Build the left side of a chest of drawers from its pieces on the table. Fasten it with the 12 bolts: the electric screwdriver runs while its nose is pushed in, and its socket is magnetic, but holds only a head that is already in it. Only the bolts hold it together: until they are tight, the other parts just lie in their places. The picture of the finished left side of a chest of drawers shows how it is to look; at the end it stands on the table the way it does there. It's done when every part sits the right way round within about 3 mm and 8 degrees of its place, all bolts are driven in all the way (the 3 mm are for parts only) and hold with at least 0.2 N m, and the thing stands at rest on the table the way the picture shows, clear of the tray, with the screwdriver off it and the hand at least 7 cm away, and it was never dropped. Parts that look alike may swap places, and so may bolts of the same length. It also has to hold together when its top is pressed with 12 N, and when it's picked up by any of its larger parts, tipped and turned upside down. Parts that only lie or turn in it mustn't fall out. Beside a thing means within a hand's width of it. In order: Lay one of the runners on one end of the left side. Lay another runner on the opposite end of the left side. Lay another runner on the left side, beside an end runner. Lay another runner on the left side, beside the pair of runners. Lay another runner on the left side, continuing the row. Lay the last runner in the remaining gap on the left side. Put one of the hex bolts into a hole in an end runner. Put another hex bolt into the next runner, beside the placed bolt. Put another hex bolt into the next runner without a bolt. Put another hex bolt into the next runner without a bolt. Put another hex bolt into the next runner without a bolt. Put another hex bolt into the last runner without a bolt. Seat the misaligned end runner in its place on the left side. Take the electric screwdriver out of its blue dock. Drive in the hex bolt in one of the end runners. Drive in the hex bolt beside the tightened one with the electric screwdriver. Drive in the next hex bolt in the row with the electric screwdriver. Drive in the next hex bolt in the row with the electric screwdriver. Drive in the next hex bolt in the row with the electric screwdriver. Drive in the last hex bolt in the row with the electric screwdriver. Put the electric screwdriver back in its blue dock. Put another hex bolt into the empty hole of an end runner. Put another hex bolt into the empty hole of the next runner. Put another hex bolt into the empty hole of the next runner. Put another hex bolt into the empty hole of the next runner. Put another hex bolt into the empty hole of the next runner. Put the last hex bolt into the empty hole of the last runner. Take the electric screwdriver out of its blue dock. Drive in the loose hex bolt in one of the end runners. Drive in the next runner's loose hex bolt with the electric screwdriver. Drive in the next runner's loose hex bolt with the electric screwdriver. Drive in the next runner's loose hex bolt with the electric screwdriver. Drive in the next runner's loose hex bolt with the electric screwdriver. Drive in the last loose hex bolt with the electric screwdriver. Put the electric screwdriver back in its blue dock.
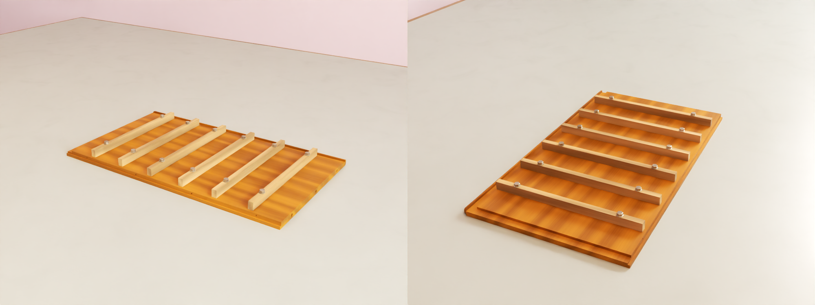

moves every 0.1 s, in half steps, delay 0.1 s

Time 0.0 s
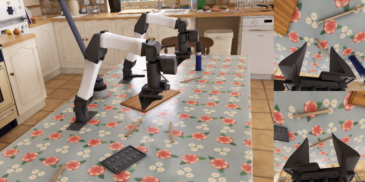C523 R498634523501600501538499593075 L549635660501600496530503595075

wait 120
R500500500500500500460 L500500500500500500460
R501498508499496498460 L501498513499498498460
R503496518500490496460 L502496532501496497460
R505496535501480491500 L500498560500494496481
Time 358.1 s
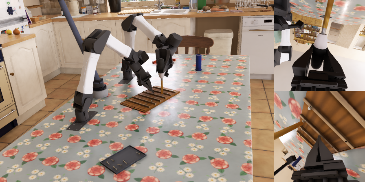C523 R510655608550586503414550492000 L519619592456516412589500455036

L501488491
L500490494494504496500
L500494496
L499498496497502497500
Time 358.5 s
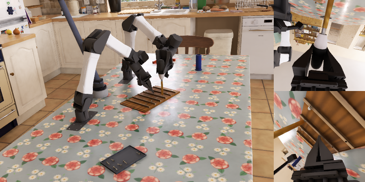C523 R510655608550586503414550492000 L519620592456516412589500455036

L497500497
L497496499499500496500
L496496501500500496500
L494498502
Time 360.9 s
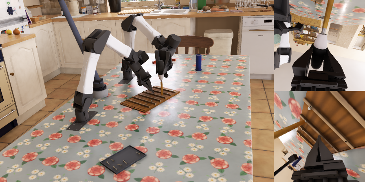C523 R510655608550586503414550492000 L519621592457517411590499457036

L509494496
L501490502
L497490508
L497490508
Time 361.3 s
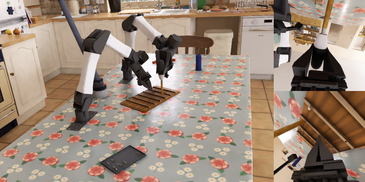C523 R510655608550586503414550492000 L519621592456517412590500456036

L497490508
L497490508
hold
hold
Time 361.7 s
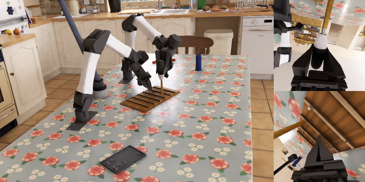C523 R510655608550586503414550492000 L519621592456517412590500455036

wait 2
L498502507500500500500
L499518509506496504500
L499538513513494510500
L499562520521490515500
L496586523530488521500
L494606528536486525500
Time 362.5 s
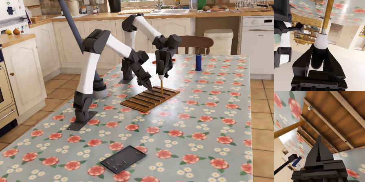C523 R510655608550586503414550492000 L519621592456517412590500456036

L493616531539486528500
L492618533541484529500
L490618534
L492618535
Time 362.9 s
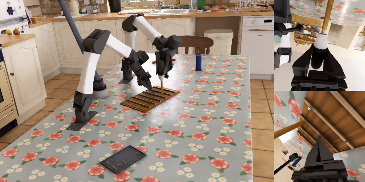C523 R510655608550586503414550492000 L519622592456517412590500456036

L492620535
hold
hold
L491620536
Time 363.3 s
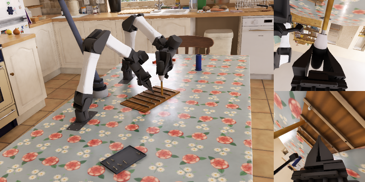C523 R510655608550586503414550492000 L519622592456517412590500456036

hold
hold
hold
hold
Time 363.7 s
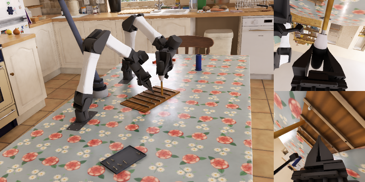C523 R510655608550586503414550492000 L519622592457517412590500456036

hold
hold
hold
hold
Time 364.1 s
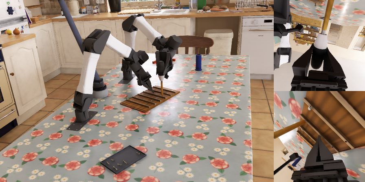C523 R510655608550586503414550492000 L519622592457517412590500456036

hold
hold
L490618534
hold
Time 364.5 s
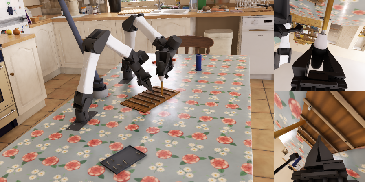C523 R510655608550586503414550492000 L519622592457517412590500456036

L491618536
hold
hold
hold
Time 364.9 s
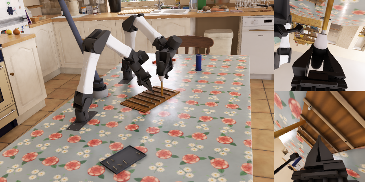C523 R510655608550586503414550492000 L519623592457517412590500456036

L491618536
hold
hold
L491618536
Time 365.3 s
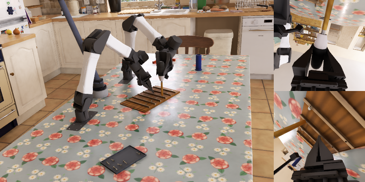C523 R510655608550586503414550492000 L519623592457517412590500456036

hold
L491618536
hold
L491618536
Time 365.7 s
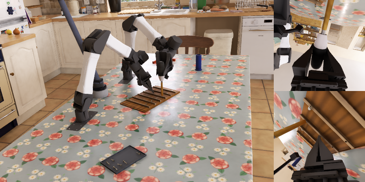C523 R510655608550586503414550492000 L519623592457517412590500456036

hold
L491618536
hold
L491618536
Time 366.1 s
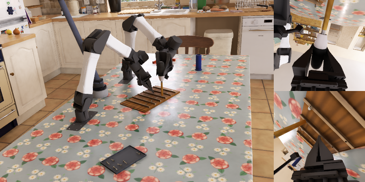C523 R510655608550586503414550492000 L519623592457517412590500456036

hold
L491618536
hold
hold
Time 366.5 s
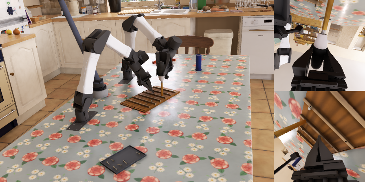C523 R510655608550586503414550492000 L519623592457517412590500456036

L489618537
hold
hold
hold
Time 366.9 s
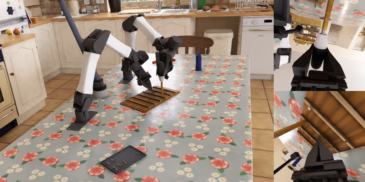C523 R510655608550586503414550492000 L519623592457517412590500456036

L488618535
hold
hold
L489618537
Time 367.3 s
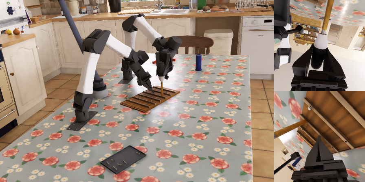C523 R510655608550586503414550492000 L519623592457517412590500456036

hold
L488620535
hold
hold
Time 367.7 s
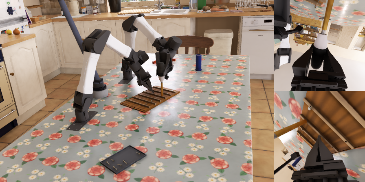C523 R510655608550586503414550492000 L519623592457517412590500456036

hold
hold
hold
hold
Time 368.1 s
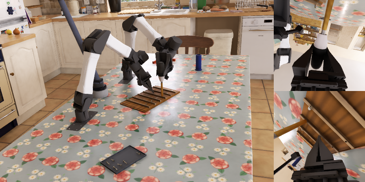C523 R510655608550586503414550492000 L519623592457517412590500456036

L489620537
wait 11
L491608532538486526500
L496582523529490519500
L501556514520494513500
L502536510514496509500
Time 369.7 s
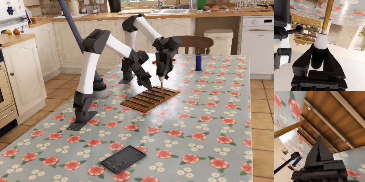C523 R510655608550586503414550492000 L519623592456517412590500455036

L501518504508496503500
L504500500502498499500
L507474497493500494500
L504444494486506486500
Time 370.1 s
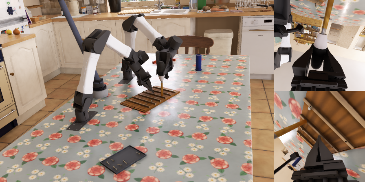C523 R510655608550586503414551492000 L519622592456516412589500455036

L503420492477508481500
L503402490474510478500
L502392488472510477500
L503388490
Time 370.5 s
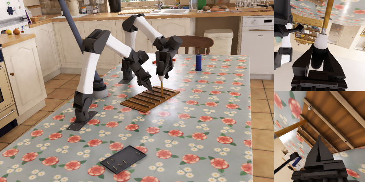C523 R510655608550586503414551492000 L519621592455516412589499454036

L502396493
L497424497482506486500
L497450499489504494500
L500460500494504496500
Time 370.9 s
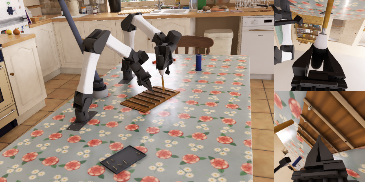C523 R510655608550586503414551492000 L519614592455514412589493454036

L499462498494504496500
hold
hold
hold
hold
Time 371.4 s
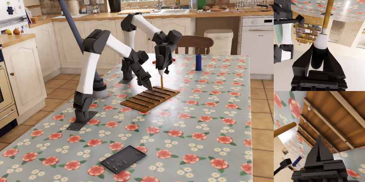C523 R510655608550586503414551492000 L519614592455515412589496454036

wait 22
R415602469489500547500 L502464493
R425592474488500541500 L493464488488508492500
R439576481489500532500 L488464481490510491500
R460554486491500521500 L483464472491512493500
R479526491495500510500 L479464468493512494500
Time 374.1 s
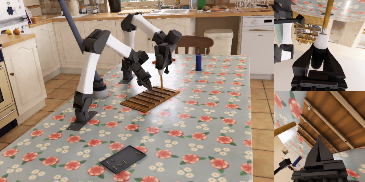C523 R510655608551586503414551492000 L517613591453515413588496452036

R497492497500500500500 L476464466493512494500
R500466496503500497500 L477466470493512494500
R492456484502500499500 L483470472491510495500
R479454469503500501500 L487478477491508495500
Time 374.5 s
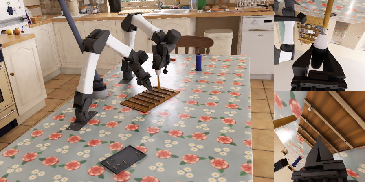C523 R509653607550587502414550492000 L513612587448516416585498448036

R469470459504504500500 L490488485492506497500
R463496455504504500500 L493492488491504495500
R466528468499504503500 L496492489
R475542486497500503500 L494492491
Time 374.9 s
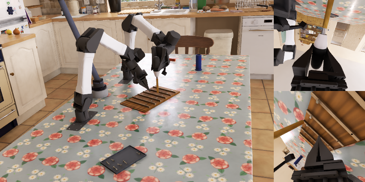C523 R503651601549587502413549493000 L512614586448517416585499447036

R486534497497500503500 L494490491
R488528498498500505500
R484530498497500508500 L496486491
R476536494496500512500 L498486490491504495500
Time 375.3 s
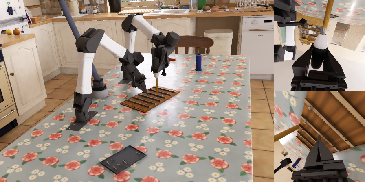C523 R502655600548588501413548493000 L511615585448517416585499447036

R467542492496500517500
R454554488495500526500 L499484492
R440570483494500533500
R427580479491500538500
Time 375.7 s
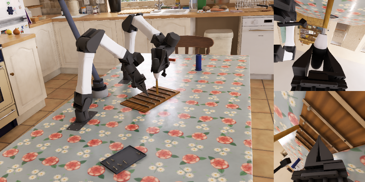C523 R502655600548588501413548493000 L512616585448517417585500447036

R420588476491500542500
R415590475492500544500
R415592475
hold
hold
R414592474492500546500
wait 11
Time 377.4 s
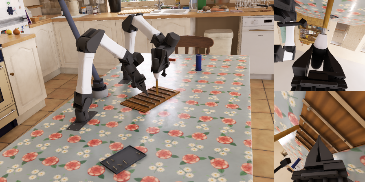C523 R502655600548588501413548493000 L511616585448517417585500447036

L499482492
L496486491
L496488491
L494490491
L494492491
L494494490
